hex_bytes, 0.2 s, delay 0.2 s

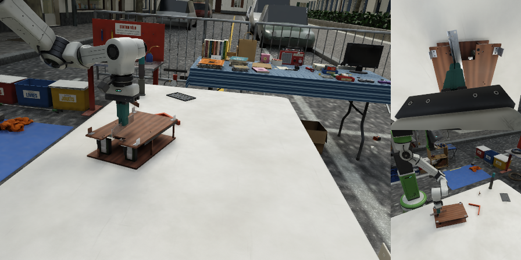R -208 367 979, 2 100 0, -97 2 25, 0. Base. Camera 1266, 2 36 93, 100 -7 0

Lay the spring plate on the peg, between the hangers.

7287DD7DB7FA7F5501FFF800800800
